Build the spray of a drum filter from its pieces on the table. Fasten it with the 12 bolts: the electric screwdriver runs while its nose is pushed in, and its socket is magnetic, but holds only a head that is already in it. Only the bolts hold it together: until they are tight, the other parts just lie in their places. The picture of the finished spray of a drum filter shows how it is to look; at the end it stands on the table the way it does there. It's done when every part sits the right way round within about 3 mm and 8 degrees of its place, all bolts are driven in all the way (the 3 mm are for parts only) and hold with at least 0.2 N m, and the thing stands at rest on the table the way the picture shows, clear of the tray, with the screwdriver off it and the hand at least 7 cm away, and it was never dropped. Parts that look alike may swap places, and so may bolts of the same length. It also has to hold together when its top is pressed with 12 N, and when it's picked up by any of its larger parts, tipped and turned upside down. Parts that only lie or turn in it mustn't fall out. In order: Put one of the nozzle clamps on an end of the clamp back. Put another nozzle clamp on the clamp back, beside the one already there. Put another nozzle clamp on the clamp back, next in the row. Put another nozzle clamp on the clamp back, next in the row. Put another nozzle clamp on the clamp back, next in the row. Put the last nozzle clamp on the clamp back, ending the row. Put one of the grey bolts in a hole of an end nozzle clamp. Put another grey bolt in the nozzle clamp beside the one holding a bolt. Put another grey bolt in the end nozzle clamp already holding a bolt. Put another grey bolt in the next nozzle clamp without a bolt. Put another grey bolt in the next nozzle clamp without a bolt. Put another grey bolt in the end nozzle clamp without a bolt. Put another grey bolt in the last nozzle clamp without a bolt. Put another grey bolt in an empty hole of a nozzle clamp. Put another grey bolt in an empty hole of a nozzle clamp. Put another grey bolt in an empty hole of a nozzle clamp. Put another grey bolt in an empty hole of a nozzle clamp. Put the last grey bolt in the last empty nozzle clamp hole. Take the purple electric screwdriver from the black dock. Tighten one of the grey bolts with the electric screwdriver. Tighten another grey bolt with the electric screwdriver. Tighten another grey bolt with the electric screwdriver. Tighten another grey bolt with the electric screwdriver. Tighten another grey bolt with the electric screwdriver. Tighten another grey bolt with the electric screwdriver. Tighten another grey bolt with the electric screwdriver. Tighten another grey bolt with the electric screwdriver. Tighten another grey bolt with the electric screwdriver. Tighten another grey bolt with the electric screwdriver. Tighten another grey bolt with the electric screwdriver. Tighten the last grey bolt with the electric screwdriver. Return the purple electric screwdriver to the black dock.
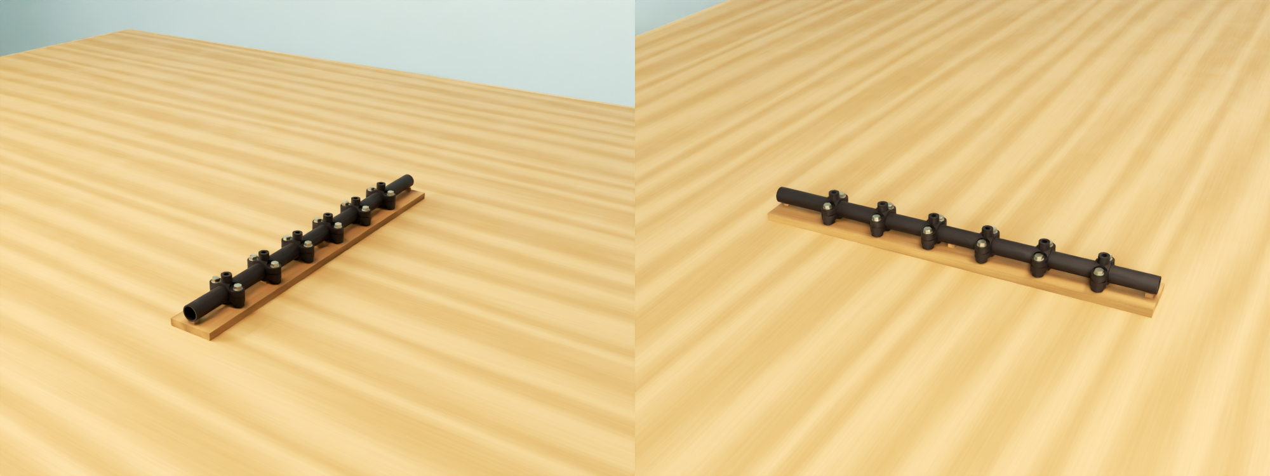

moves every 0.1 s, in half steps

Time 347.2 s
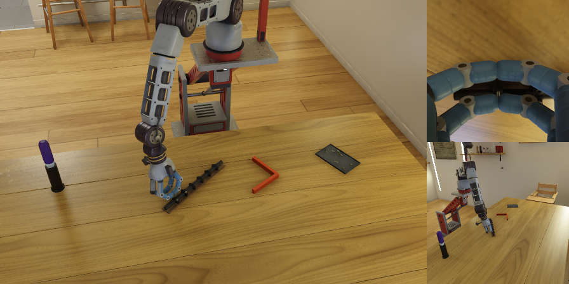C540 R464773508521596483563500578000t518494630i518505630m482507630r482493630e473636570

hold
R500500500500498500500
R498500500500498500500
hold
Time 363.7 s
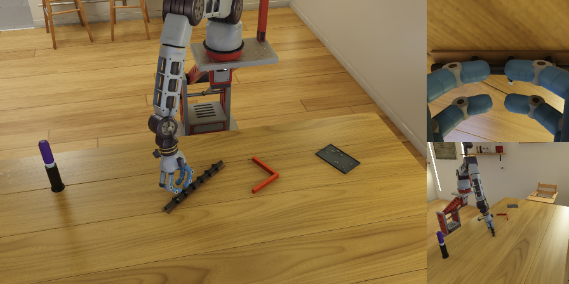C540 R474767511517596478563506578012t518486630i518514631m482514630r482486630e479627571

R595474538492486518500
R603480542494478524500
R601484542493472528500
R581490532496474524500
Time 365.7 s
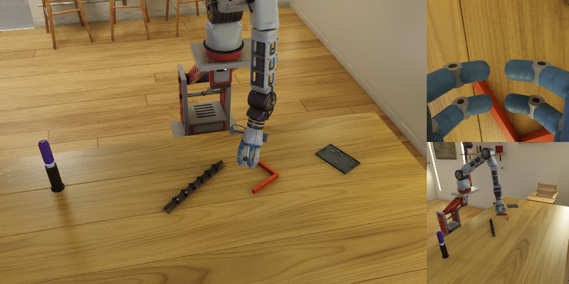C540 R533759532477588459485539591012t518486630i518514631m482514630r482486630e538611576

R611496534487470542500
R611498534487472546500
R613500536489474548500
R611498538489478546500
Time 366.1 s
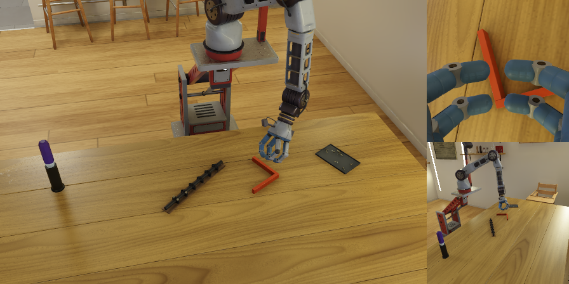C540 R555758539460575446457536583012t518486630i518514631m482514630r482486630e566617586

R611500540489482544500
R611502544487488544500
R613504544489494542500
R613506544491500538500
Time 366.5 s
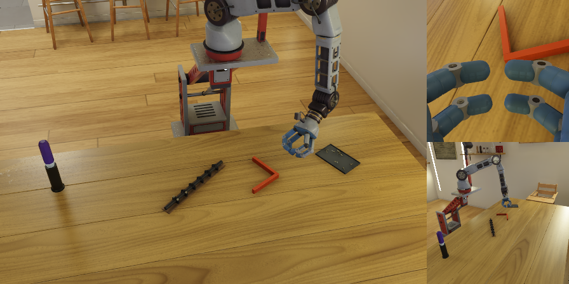C540 R577758547445556438441527576012t518486630i518514631m482514630r482486630e590629600

R611508544493506532500
R611510546497512528500
R611512544502520522500
R609516544508526514500
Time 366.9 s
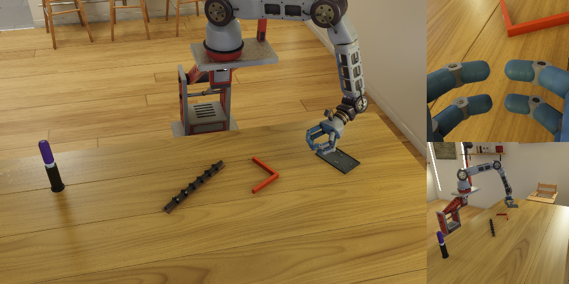C540 R599759557430545444446517582012t518486630i518514631m482514630r482486630e604645612

R605522544514528508500
R601524544518528502500
R583526536520526498500
R564524525518520494500
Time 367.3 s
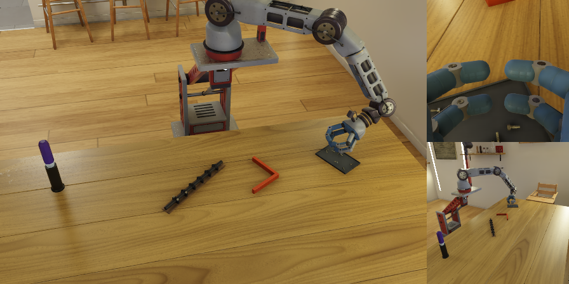C540 R618764566421549464462505592012t518486630i518514631m482514630r482486630e608664617

R538520513512512496500
R520514506506506496500
R506508500
hold
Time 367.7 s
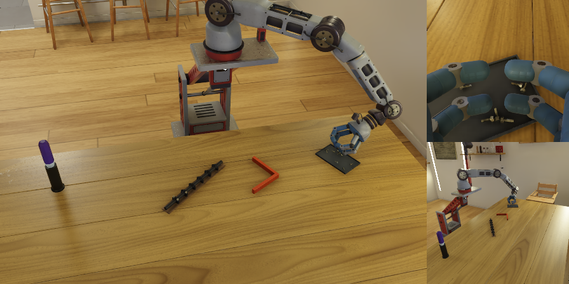C540 R622767567420553470465502594012t518486630i518514631m482514630r482486630e608671617

R500502498500500500500
hold
R500500500
hold
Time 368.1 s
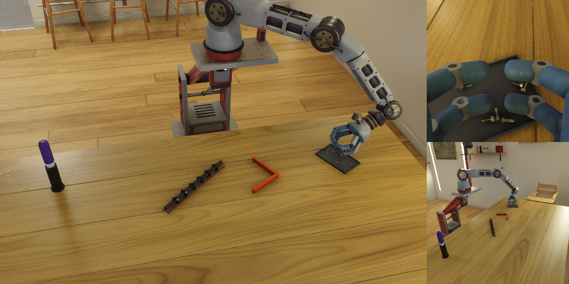C540 R622767567420552470466501594012t518486630i518514631m482514630r482486630e608672617

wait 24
R500502500502500500500
R500506498504500502500
R500510498506500502500
R502512498508500502500
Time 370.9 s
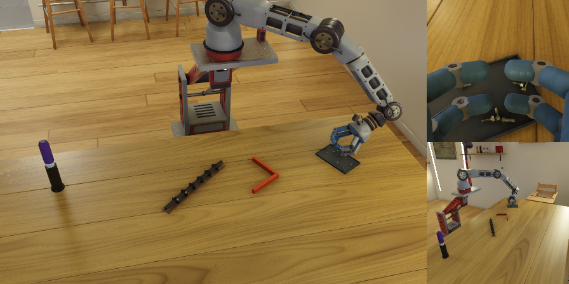C540 R622768567420553471465499594012t518486630i518514631m482514630r482486630e608674617

R502512498508500504500
R502512498510500504500
R504510496510500504500
R504508496
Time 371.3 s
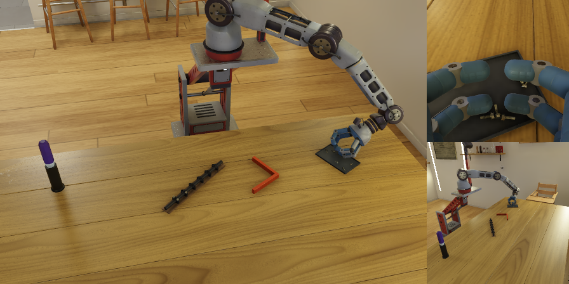C540 R622770567419552475466492594012t518486630i518514631m482514630r482486630e607680616

R502510498
R500508500502500500500
R500508500
R500506500500500500500
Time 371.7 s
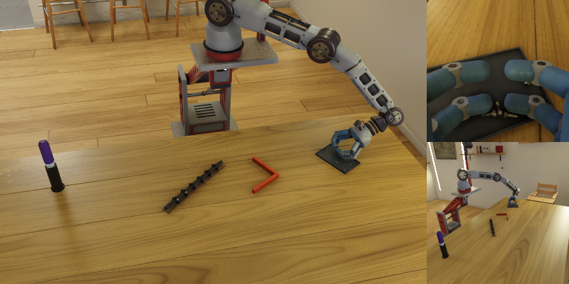C540 R623772566418552476466490593012t518486630i518514631m482514630r482486630e606683616

R498506500
hold
R500504500
hold
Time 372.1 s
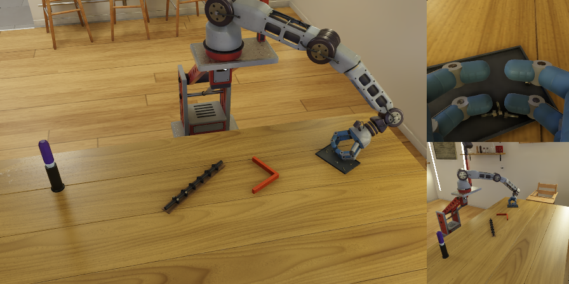C540 R622772566418552475466491593012t518486630i518514631m482514630r482486630e606684616

R500504500
R500500500r500499501
hold
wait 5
R500498500
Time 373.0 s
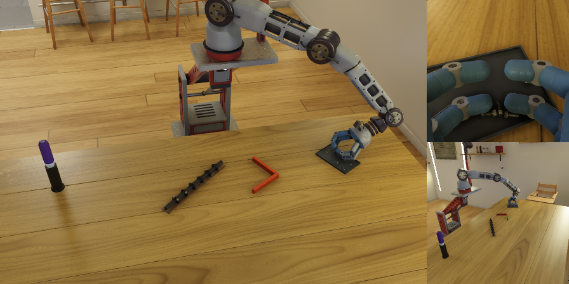C540 R622772566418552475466491593012t518486630i518514631m482514630r482486631e606684616

R502498502
R506500504
R510502506
R514500506
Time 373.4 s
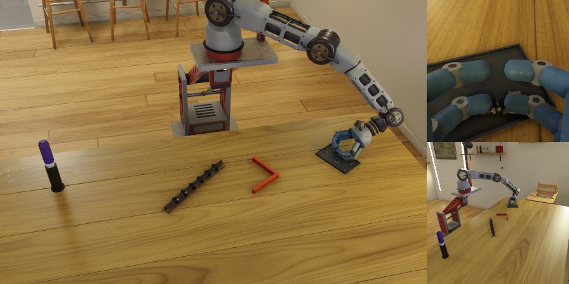C540 R623772567418552475466491593012t518486630i518514631m482514630r482486631e606685617

hold
R502500502
R496502498
R498502498
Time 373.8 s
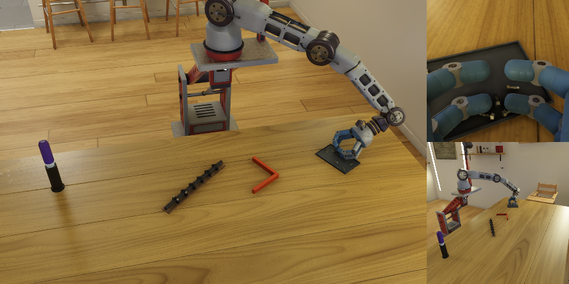C540 R624772568418552475466491593012t518486630i518514631m482514630r482486631e606686618

hold
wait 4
Rt500502500i500498500m500498500r500502500
Rt500505500i500495500m500495500r500505500
hold
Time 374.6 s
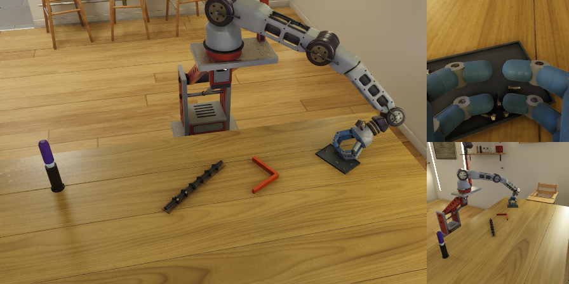C540 R624772567418552475466491593006t518489630i518511631m482511631r482489631e606686617

Rt500504500i500495500m500495500r500505500
Rt500504500i500495500m500495500r500505500
Ri500495500m500499500r500502500
Rt500504500m500501500r500500499
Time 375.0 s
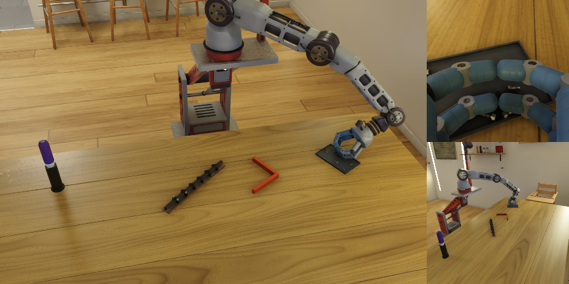C540 R624772567418552475466491593000t518493631i518507631m482508631r482492631e606686617

Rt500500499i500498498m500497498r500503498
Rt500502497i500495496m500493496r500506496
Rr500506497
R498500500
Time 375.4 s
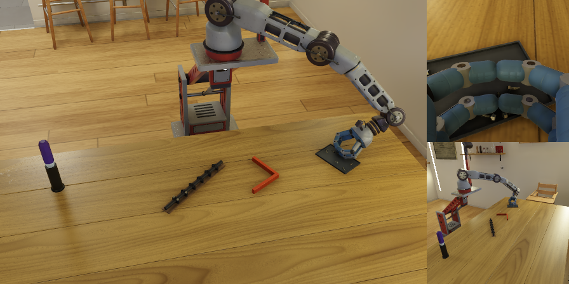C540 R624772567418552475466491593000t518493629i518506630m482507630r482493630e606686617

R492500504494504498500t500502499m500494497
R486500506490506496500
R482500506488508496500r500506498
R484500506488508496500
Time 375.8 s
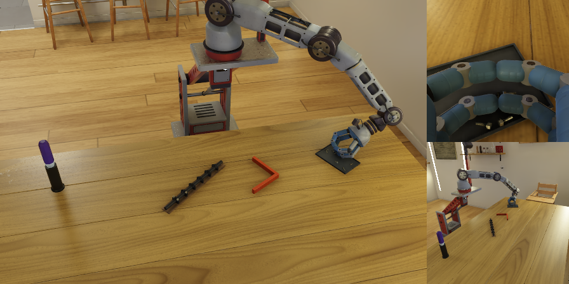C540 R622772568419552475469498595000t518493630i518505630m482507630r482493630e607681617

R490500504492506498500t500501500i500498499m500497498r500503499
Rt500498500i500502500m500500499r500499499
Rt500497501i500505501m500503500r500497500
Rt500497501r500496501
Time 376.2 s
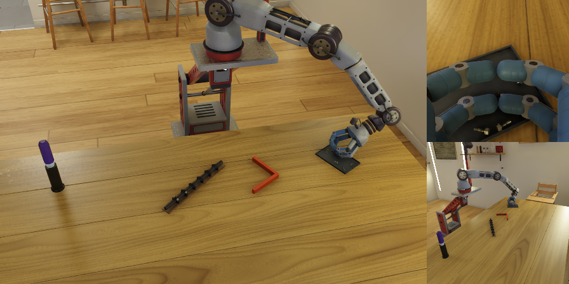C540 R621772569419553475471500596001t518491630i518508630m482509630r482491630e607679617

Rm500503501r500497501
Rt500498500i500502500m500502500
Rt500496500i500504500m500504500r500496500
hold
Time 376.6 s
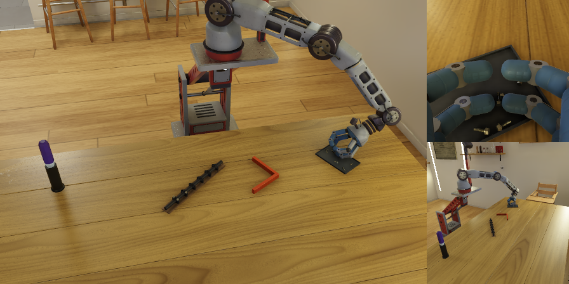C540 R621772569418552475471500596009t518487631i518512631m482512630r482488631e607680617

hold
Rr500499500
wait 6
R498500500
R498502498
R498502498
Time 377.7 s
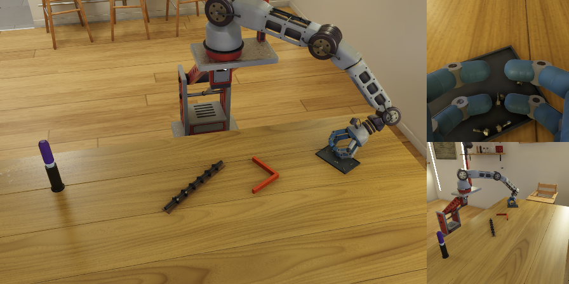C540 R621772569419552475471500596012t518486631i518514631m482514631r482486631e607679617

R498504500
R500504500
hold
R500500500
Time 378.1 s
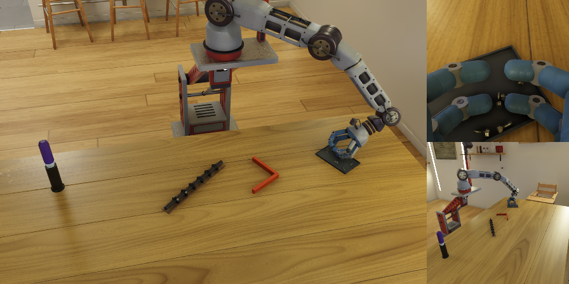C540 R620773568418552475471500596012t518486631i518514631m482514630r482486630e607680616

hold
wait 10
R500502500
R500504500t500503500i500498500m500498500r500502500
Rt500506500i500495500m500495500r500505500
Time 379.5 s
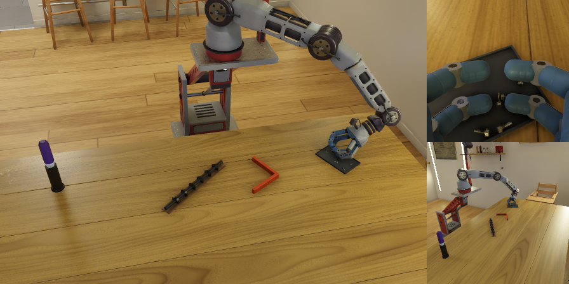C540 R620773568418552475471500596011t518486631i518514631m482514630r482486630e607680616

Ri500495500
Rt500504500i500495500m500495500r500505500
Rt500503500i500495500m500495500r500505500
Rt500504500i500495500m500495500r500502500
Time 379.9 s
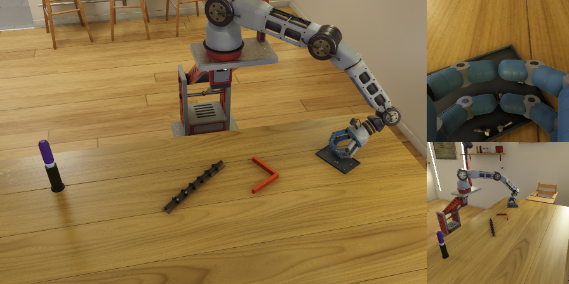C540 R621773568419553475471500596000t518492631i518508631m482509631r482491631e607680616

Rt500499499i500499499m500499499
Rt500501498i500497497m500497498r500504498
Ri500495496m500496497r500505497
Rt500503498m500495497r500506497
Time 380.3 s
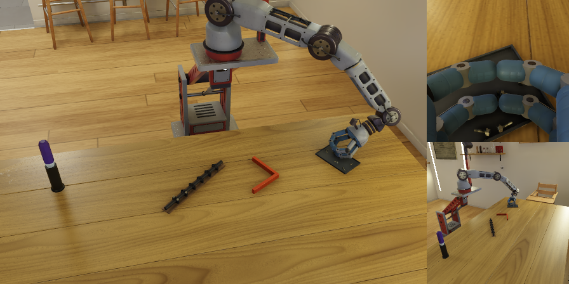C540 R621773568419553475471500596000t518493630i518506630m482508630r482492630e607680616

Rm500495498r500505498
hold
Rr500504498
Ri500495498m500495498r500505498
R500500502t500503498i500494497m500494497r500506497
R498498500t500504498m500494496
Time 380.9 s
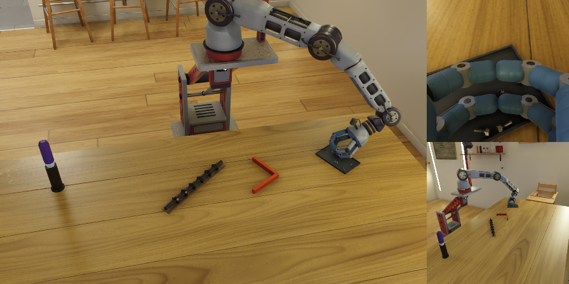C540 R621773569419553475471500596000t518493630i518505630m482507630r482493630e607680617

R498498500i500494496m500493496r500507496
R500496498
R500496500
R500496500
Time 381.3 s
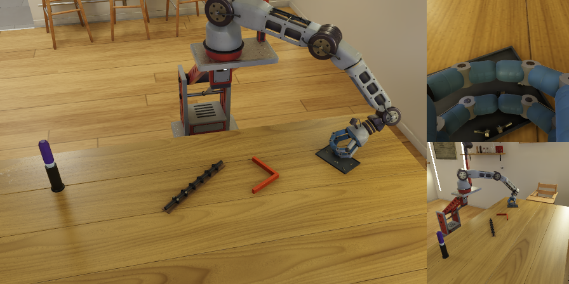C540 R620772568418552475471500596000t518493630i518505629m482507630r482493630e607679616

hold
hold
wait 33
R500498500t500506497i500491495m500491494r500509494
R500494498t500509494i500486491m500485490r500515490
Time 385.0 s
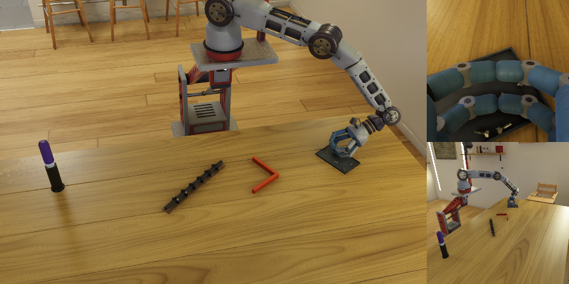C540 R620772568418552475471500596000t518494629i518505629m482507630r482493630e607679616

R498490498498502500500t500510493i500485489m500484489r500516489
R492486498496504498500
R484484498494508498500
R474484494492512498500
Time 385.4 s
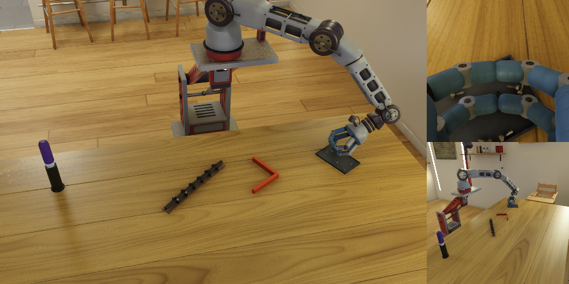C540 R618769568418553477475503597000t518494629i518504629m482507630r482493630e607674615

R470488489490514498500
R466488489488516496500
R464490489488518496500
R462494489486518496500
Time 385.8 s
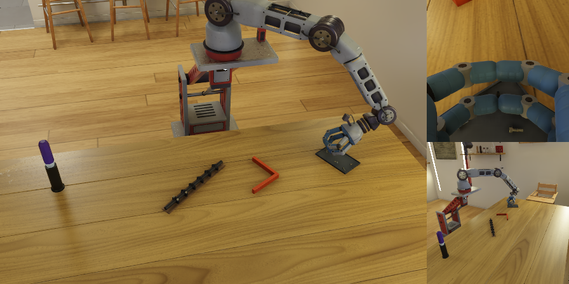C540 R611767566417553482486512598000t518494629i518504629m482507630r482493630e605668611

R462496487486518496500
R464496491486518496500
R466496491488518496500
R466496491488518496500
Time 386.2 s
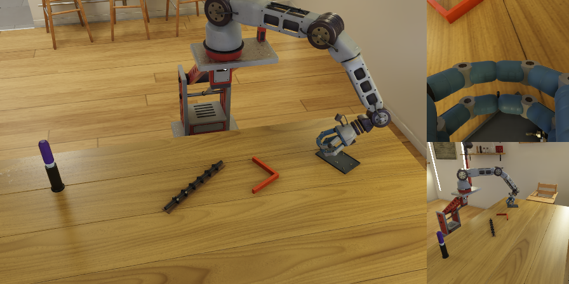C540 R604766564417554487499521598000t518494629i518504629m482507630r482493630e603664607

R466496491486516496500
R468496491486516496500
R468496491486518496500
R468498491488518496500
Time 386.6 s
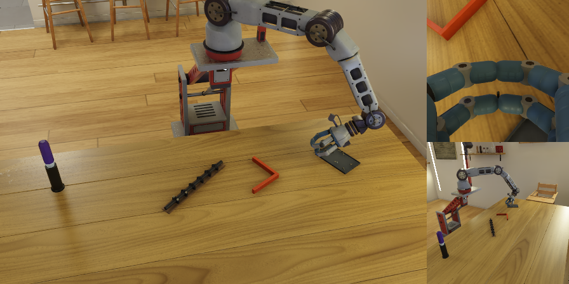C540 R598766563417556492511530595000t518494629i518504629m482507630r482493630e600659603

R468498491488518498500
R468498489488518498500
R468500489486518498500
R470498489486518496500
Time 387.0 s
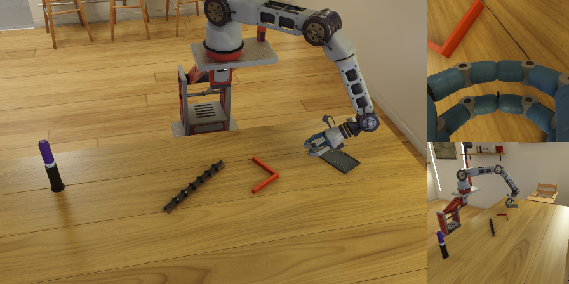C540 R591765561418557497524539589000t518494629i518504629m482507630r482493630e597657599

R470498491486516496500
R470496491488516496500
R470498491488518498500
R472498491486518498500
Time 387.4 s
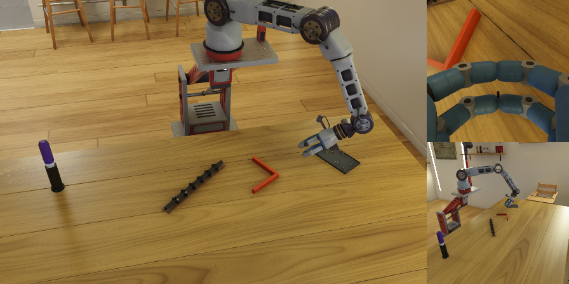C540 R585765559419559502535545582000t518494629i518504629m482507630r482493630e593653596

R470498491486518498500
R470498491486518498500
R472500491488518498500
R472500491488518498500
